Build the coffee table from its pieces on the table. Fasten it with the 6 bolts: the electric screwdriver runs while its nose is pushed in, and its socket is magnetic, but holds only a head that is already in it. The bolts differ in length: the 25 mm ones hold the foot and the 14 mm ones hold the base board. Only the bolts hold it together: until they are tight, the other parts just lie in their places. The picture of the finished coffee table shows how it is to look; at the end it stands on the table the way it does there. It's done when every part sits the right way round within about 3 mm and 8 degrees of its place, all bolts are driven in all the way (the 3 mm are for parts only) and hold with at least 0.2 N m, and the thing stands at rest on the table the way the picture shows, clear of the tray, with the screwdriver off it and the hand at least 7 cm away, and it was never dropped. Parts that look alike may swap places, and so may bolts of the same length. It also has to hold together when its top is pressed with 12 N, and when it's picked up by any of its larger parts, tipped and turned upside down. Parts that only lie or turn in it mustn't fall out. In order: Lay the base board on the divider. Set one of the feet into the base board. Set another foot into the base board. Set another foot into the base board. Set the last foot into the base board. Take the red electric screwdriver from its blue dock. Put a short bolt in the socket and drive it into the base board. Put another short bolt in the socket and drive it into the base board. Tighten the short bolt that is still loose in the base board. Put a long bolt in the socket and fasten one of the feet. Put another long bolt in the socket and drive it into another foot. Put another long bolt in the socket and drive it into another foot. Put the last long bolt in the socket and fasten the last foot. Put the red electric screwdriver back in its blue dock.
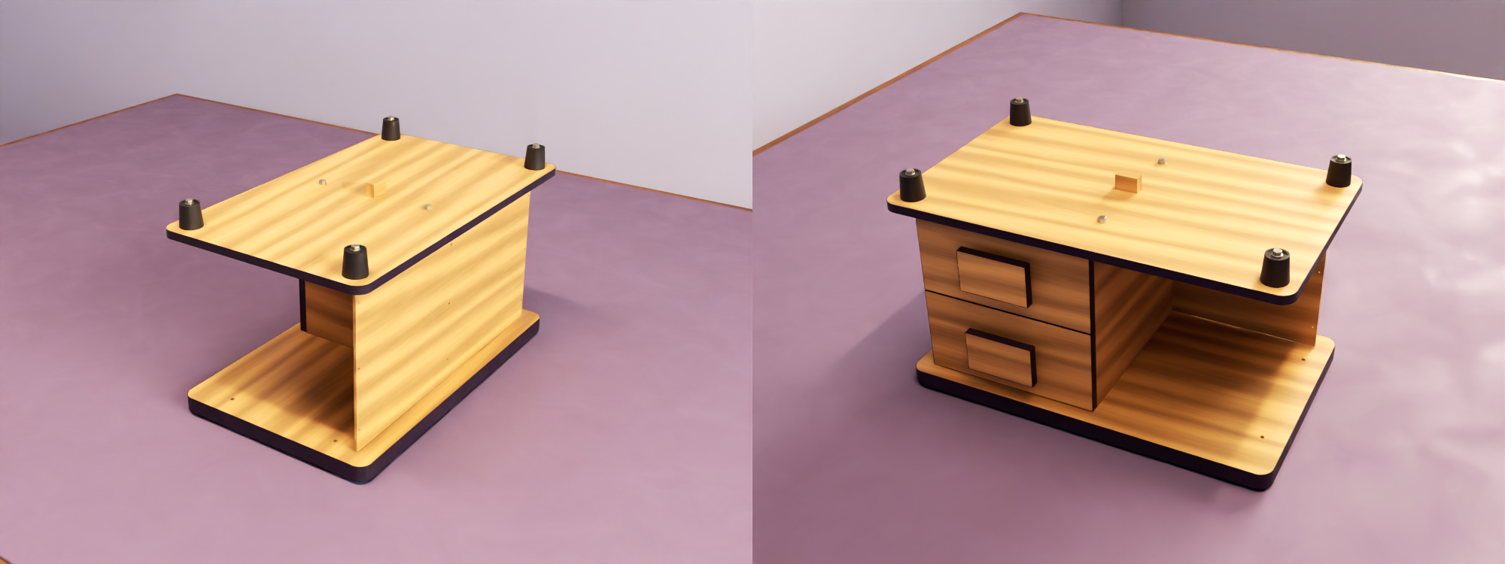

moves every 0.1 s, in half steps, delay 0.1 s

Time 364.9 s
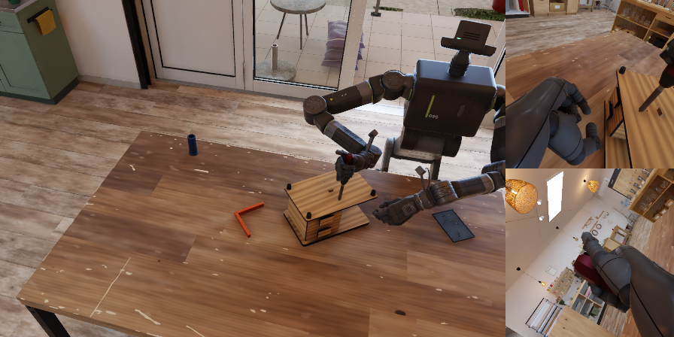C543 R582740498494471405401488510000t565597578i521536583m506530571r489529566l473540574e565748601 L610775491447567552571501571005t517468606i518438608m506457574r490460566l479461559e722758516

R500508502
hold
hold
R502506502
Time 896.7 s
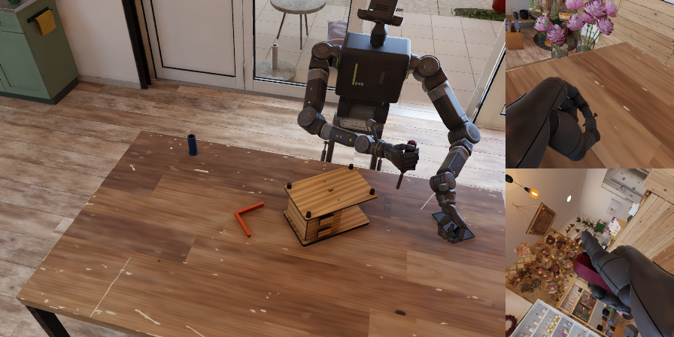C543 R649732511593469479474488404000t567596577i521533581m505528567r489526562l473537571e569768607 L673806478449563442426501567000t520459606i519447607m507455563r490457556l478458551e721773590

R533538461500520500500 L465482491480524520500
R520524478502514502500 L462480495480526520500
R507508493 L465480499482524520500
R502500500 L464480503482524522500
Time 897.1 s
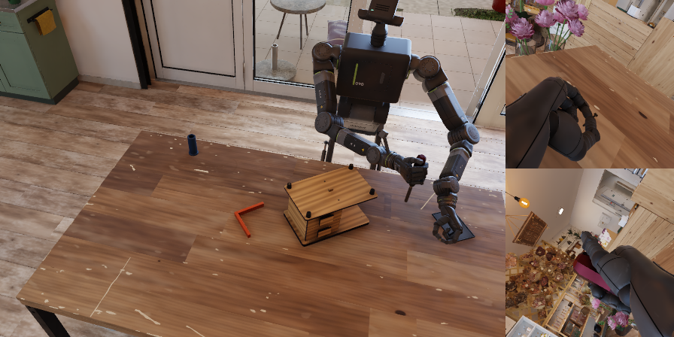C543 R654739504590470470465489407000t567596577i521533581m505528567r489527562l473537571e582770608 L664802477428544446440501580000t520459605i519447607m507455563r490457556l478458551e721775591

R498496502500502500500 L467480507482524524500
L469480508484526524500
L472480512487526525500t499494496
L472480514487526525500
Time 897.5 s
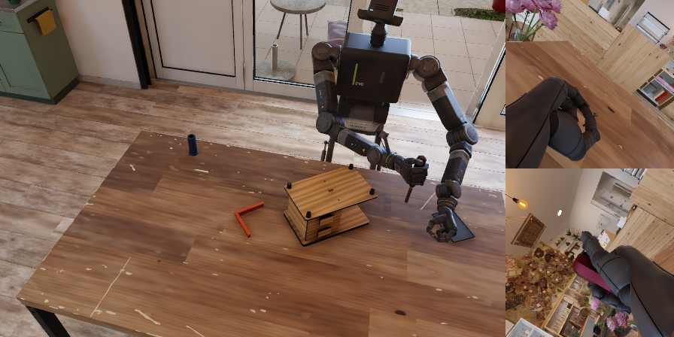C543 R654739504590469469464489407000t567596577i521533581m505528567r489527562l473537571e583771608 L658798479415527455454501589000t520459605i519447607m507455563r490457556l478458551e720775591

L471482520487526525500
L470478522489524527500
L469478529489524527500t499494497
L471480530491526526500
